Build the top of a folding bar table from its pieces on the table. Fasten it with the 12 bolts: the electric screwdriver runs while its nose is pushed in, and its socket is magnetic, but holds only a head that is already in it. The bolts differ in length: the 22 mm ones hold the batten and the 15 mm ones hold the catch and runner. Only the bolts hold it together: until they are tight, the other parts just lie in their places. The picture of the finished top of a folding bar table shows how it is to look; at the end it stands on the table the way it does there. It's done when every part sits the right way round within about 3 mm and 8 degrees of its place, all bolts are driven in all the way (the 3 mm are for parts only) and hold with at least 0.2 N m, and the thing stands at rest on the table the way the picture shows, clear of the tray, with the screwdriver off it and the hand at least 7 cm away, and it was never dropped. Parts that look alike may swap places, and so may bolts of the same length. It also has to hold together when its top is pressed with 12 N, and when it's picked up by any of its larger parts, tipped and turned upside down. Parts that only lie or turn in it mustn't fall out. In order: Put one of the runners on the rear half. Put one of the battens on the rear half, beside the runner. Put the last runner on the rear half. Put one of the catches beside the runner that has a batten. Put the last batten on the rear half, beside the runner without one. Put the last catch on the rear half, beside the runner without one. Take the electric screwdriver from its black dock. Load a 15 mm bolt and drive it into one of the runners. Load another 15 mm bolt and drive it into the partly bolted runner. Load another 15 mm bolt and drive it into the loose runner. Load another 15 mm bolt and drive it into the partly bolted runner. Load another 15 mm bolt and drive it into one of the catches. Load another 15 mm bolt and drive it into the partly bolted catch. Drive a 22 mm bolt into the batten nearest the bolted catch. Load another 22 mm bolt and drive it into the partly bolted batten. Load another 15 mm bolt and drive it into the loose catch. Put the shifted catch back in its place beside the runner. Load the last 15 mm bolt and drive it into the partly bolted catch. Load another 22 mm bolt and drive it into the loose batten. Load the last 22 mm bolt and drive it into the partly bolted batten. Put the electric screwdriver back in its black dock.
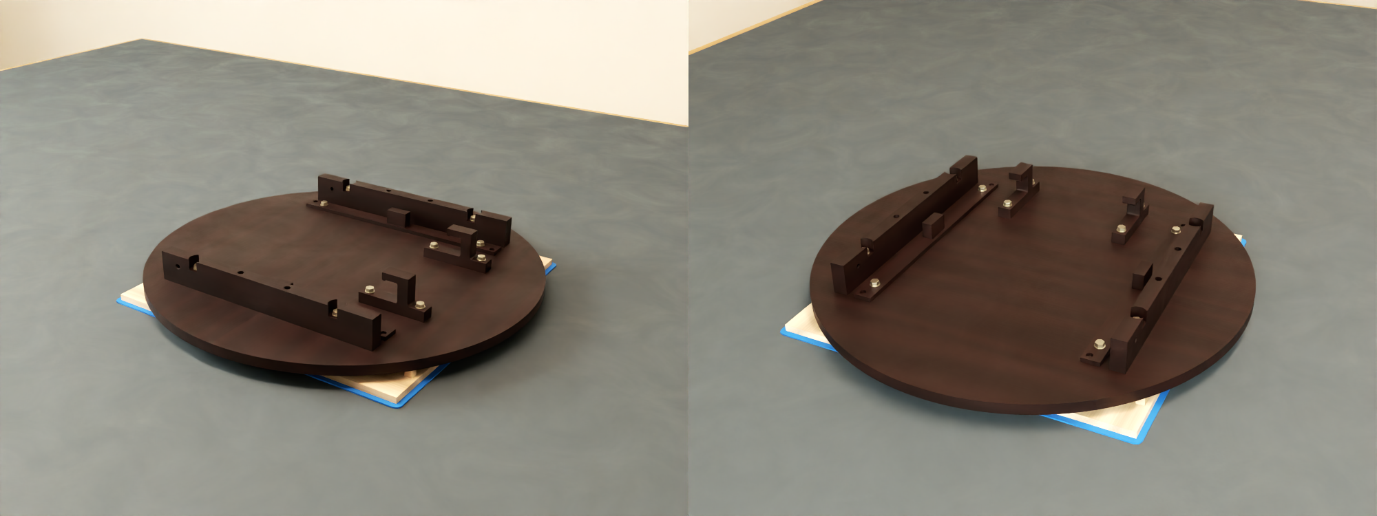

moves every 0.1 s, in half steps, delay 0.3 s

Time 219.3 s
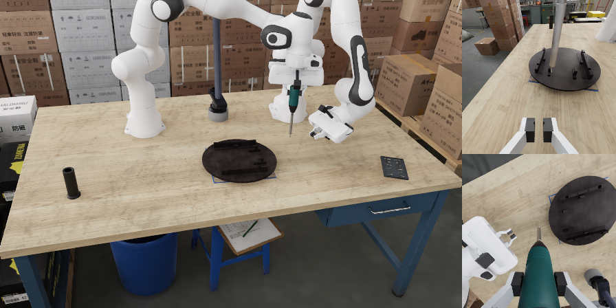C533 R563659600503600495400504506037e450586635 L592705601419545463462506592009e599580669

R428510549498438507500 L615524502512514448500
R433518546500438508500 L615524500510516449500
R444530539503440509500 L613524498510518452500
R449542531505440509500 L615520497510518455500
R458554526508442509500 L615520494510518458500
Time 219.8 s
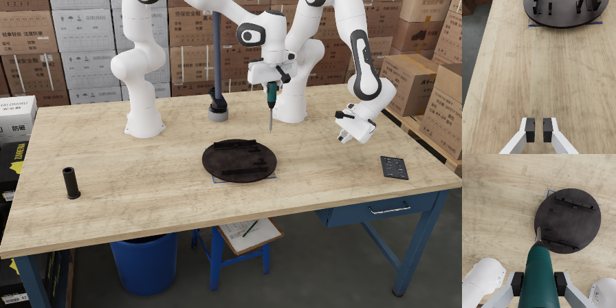C533 R543662612505600492412500452037e432576647 L622711602444580478477511597009e600580671

R470566517508446509500 L616524490508518459500
R484566512507456507500 L616528487508520462500e516534450
R494556505 L616530487508520465500
R500538503500494500500 L611538487508520468500
R500524500 L595552488505520470500
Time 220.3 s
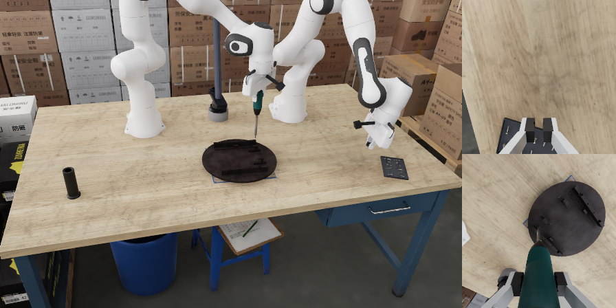C533 R532676619501600499449499414037e428574651 L652717600474596492497508600009e604584664

R500510500 L568562491504518477500
L536560494502512484500
L511546498502506490500
R500498500 L500528500
L499514501
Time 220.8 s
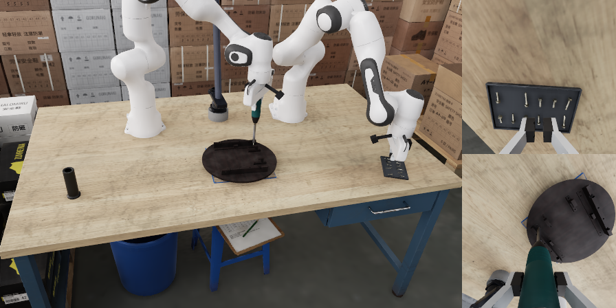C533 R532684620500600499454500411037e432576647 L676728598497600500515501599009e610596650

L499504501499500499500
hold
hold
hold
L500502500
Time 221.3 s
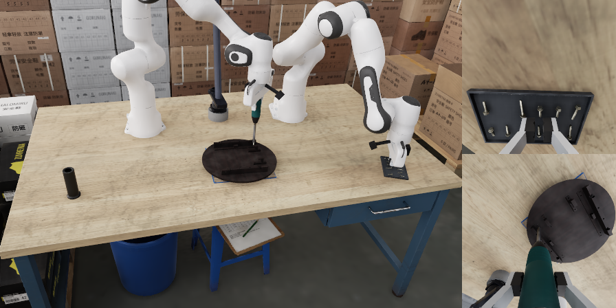C533 R532684620500600500454500411037e432576647 L676733598500600500517500599009e612600646

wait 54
R500500500
R500502503 L503504500500498500500
R500504503 L504508502
R501504501 L501512501
R500504500 L500508500
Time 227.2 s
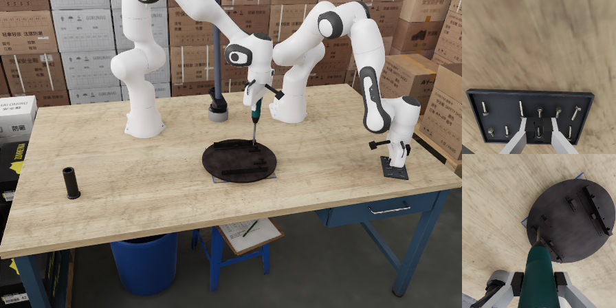C533 R532684620500600499454500411037e432576647 L676734598500600500517500599009e612600646

L497506500
R500500500
L499502499
R500500500
R500500500
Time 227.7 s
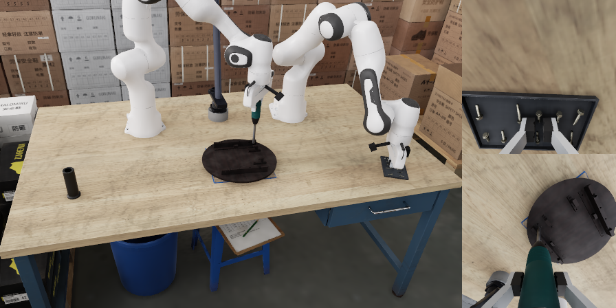C533 R532686620500600500454500411037e432576647 L677736598500600500516500599009e612602645

R499502501
R499502501
R497502500
hold
hold
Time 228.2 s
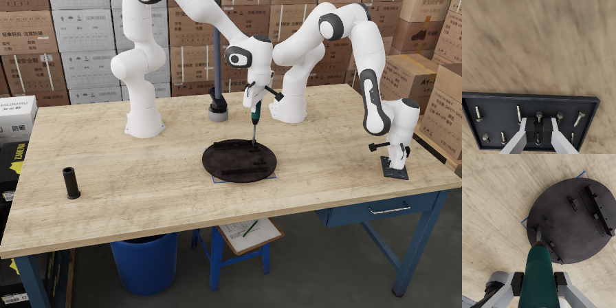C533 R532686620500600499454500411037e432576647 L676736598500600500516500599009e612602645

hold
hold
hold
hold
hold
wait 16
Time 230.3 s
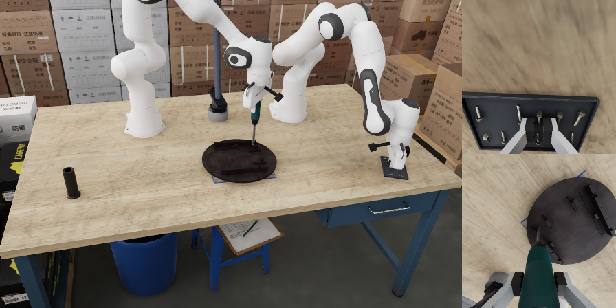C533 R532687620500600499454500411037e432576647 L676736598500600500516500599009e612602645

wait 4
L500502500
R500500500
R500504503 L499502501
R500504503
R500504500 L500502500
hold
R500502500
L500500500
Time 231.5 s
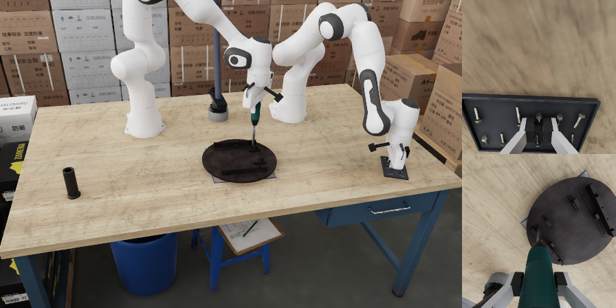C533 R532688620500600499454499411037e433576647 L676736598500600500516500599009e613602645

R500502500
R500502500
hold
hold
hold
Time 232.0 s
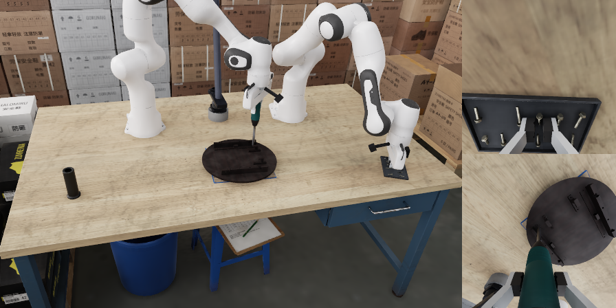C533 R532688620500600499454499411037e433576646 L676736598500600500516500599009e613602645

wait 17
R500504500
hold
R500506500 L500498500
hold
R500506500
R500506500
R500508500
hold
hold
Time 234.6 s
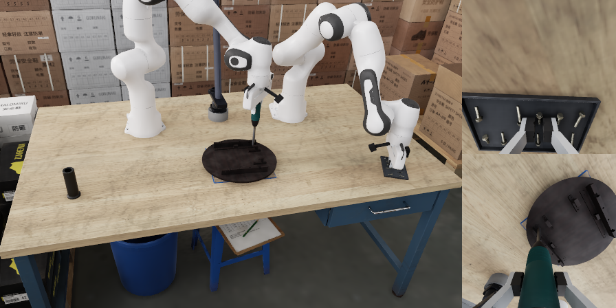C533 R532689620500600499454499411037e433576646 L676736598500600500516500599009e613602645

hold
hold
hold
hold
R499506501
